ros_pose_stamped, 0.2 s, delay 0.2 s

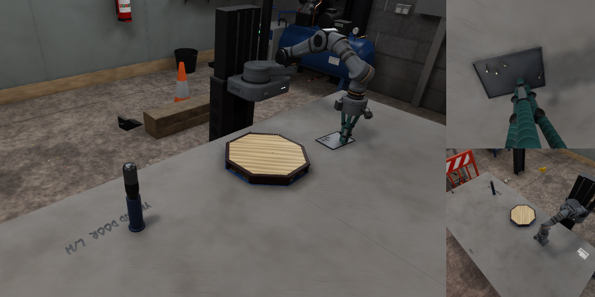R 595 0 15, -1 0 -100, -41 91 0, 7. Base. Camera 1182 -1231 715, -63 58 -52, 66 75 4
pose: {position: {x: 0.5947, y: 0.0004, z: 0.0146}, orientation: {x: 0.209, y: -0.978, z: 0.000, w: 0.003}}
gripper: {position: 0.0072}
base: {forward: 0.0000, left: 0.0000, turn_left: 0.000}

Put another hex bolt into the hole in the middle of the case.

pose: {position: {x: 0.5974, y: 0.0007, z: 0.0147}, orientation: {x: 0.208, y: -0.978, z: 0.001, w: 0.003}}
gripper: {position: 0.0086}
base: {forward: 0.0000, left: -0.0002, turn_left: 0.000}
